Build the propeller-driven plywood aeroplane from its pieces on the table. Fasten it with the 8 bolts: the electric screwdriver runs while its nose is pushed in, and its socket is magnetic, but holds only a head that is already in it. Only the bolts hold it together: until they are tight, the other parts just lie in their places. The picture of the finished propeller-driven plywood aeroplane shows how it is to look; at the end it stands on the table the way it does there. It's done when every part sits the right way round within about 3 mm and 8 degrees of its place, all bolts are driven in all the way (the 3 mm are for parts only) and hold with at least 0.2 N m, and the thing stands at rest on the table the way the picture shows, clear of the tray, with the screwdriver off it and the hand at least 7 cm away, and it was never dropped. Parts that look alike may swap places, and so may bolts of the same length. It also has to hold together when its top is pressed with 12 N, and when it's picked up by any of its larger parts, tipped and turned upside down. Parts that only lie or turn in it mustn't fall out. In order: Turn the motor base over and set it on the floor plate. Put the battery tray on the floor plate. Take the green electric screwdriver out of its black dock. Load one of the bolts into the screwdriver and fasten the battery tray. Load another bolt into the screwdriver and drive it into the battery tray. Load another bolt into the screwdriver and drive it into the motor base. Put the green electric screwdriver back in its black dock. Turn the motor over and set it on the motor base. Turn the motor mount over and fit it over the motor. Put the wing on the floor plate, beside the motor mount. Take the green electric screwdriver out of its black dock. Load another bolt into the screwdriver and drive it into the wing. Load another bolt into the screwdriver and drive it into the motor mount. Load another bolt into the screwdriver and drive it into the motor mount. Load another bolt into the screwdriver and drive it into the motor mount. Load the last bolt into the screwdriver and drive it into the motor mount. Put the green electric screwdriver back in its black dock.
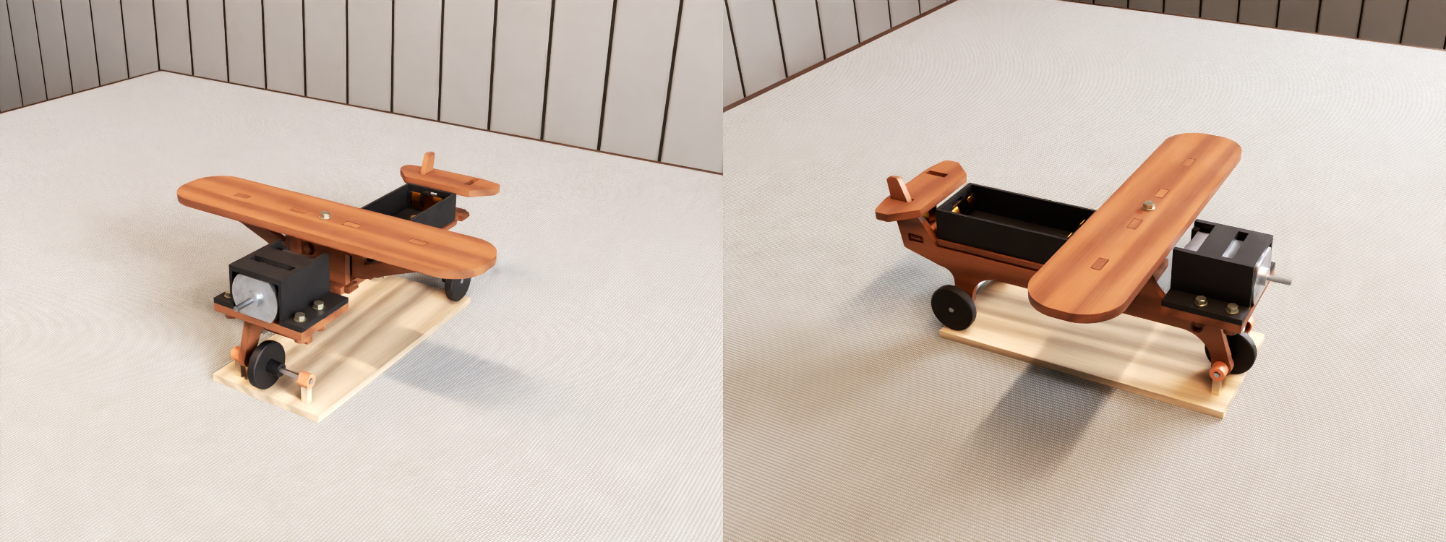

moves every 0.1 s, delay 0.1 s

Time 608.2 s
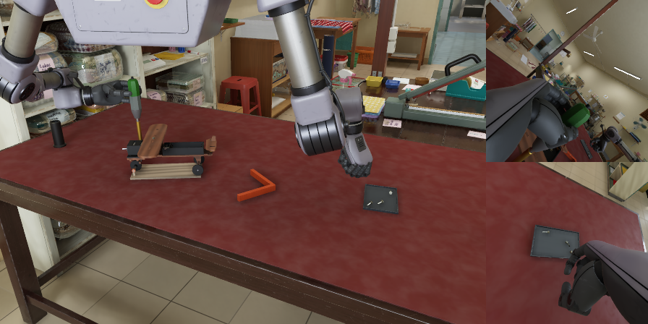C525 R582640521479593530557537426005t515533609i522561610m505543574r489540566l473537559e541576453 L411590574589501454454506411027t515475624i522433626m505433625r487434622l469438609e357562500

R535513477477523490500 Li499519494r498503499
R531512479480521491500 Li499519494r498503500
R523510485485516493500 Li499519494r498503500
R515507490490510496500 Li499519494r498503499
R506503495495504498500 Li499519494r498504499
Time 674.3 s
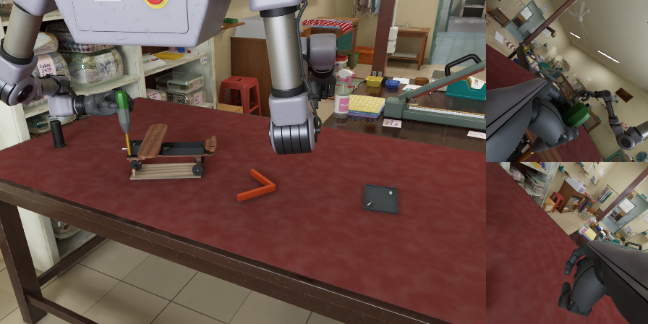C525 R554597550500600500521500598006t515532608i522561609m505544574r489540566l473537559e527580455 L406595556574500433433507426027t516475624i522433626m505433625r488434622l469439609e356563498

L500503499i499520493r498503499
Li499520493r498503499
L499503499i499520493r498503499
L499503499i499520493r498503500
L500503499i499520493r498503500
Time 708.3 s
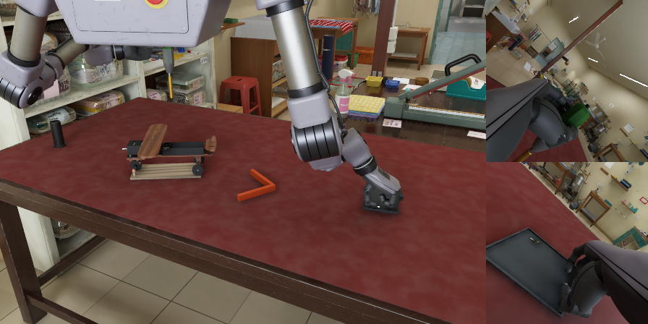C525 R599657502501600500598500479013t515527608i523565610m505544574r489540566l473537559e537577441 L439555582593502463463506407027t515475624i522433626m505433625r487433622l469439609e361565500

R510500499 Li499519494r498503499
R508498499 Li499519494r498503500
R505495499 Li499519494r498503500
R502490500 Li499519494r498503499
R499486501 Li499519494r498504499
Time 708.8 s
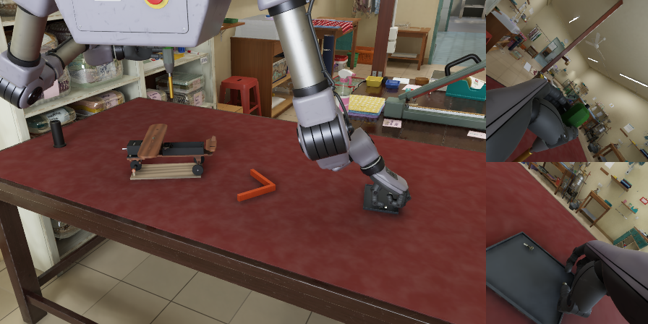C525 R603656501501600500598500479013t515527609i523565610m505544574r489540566l473537559e540576441 L439555582593502463463506407027t515475624i522433626m505433625r487433622l469439609e361565500

R499489501 Li499519494r498504499
R499495501 Li499519494r498503499
Li499519494r498503499
Li499519494r498503499
Li499519494r498503500
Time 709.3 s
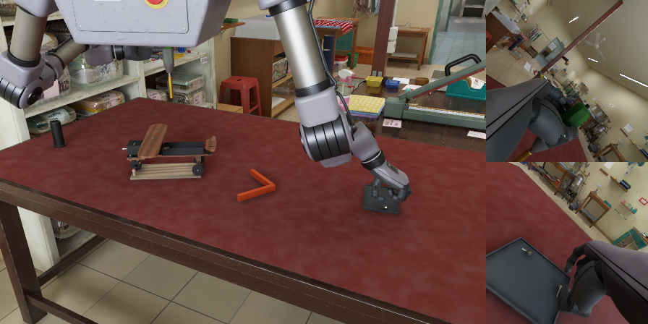C525 R603652502501600500598499479013t515527609i523565610m505544574r489540566l473537559e541575439 L439555582593502463463506407027t515475624i522433626m505433625r487433622l469439609e361565500

Li499519494r498503500
Li499519494r498503499
R500499500 Li499519494r498504499
Li499519494r498504499
R500500500 Li499519494r498503499
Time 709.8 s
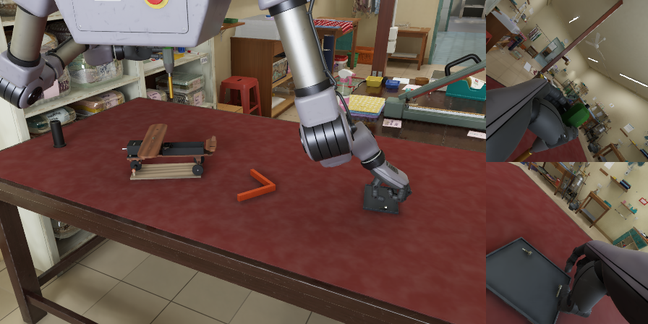C525 R603652502501600500598499479013t515527609i523565610m505544574r489540566l473537559e541575439 L439555582593502463463506407027t515475624i522433626m505433625r487433622l469439609e361565500

Li499519494r498503499
Li499519494r498503499
Li499519494r498503499
Li499519494r498503499
Li499519494r498503500
Li499519494r498503500
Li499519494r498503499
Li499519494r498504499
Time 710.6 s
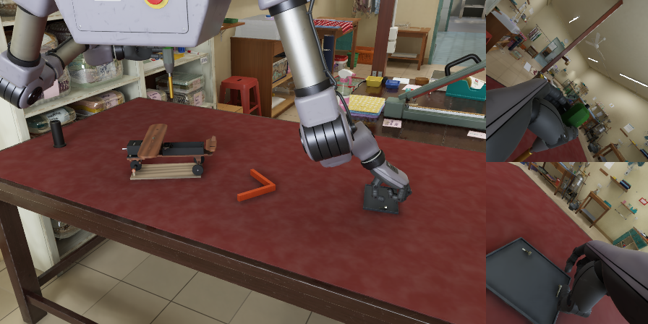C525 R603652502501600500598499479013t515527609i523565610m505544574r489540566l473537559e541575439 L439555582593502463463506407027t515475624i522433626m505433625r487433622l469439609e361565500

Li499519494r498504499
Li499519494r498503499
Li499519494r498503499
Li499519494r498503499
Li499519494r498503500
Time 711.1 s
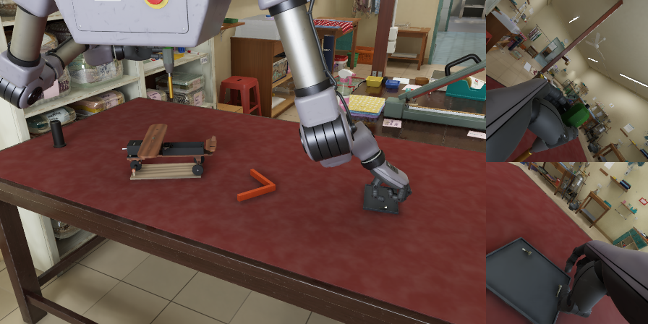C525 R603652502501600500598499479013t515527609i523565610m505544574r489540566l473537559e541575439 L439555582593502463463506407027t515475624i522433626m505433625r487433622l469439609e361565500

Li499519494r498503500
Li499519494r498503499
Li499519494r498504499
Li499519494r498504499
Li499519494r498503499
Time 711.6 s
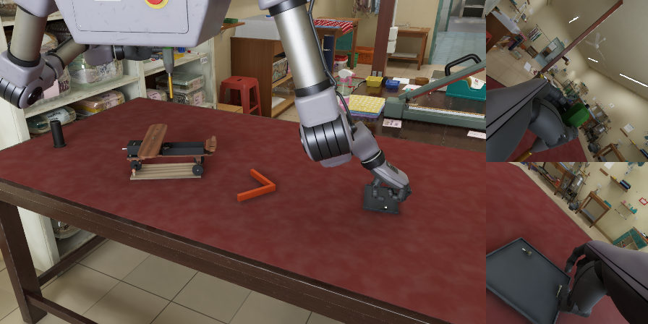C525 R603652502501600500598499479013t515527609i523565610m505544574r489540566l473537559e541575439 L439555582593502463463506407027t515475624i522433626m505433625r487433622l469439609e361565500

Li499519494r498503499
Li499519494r498503499
Li499519494r498503499
Li499519494r498503499
Li499519494r498503500
Li499519494r498503500
Li499519494r498503499
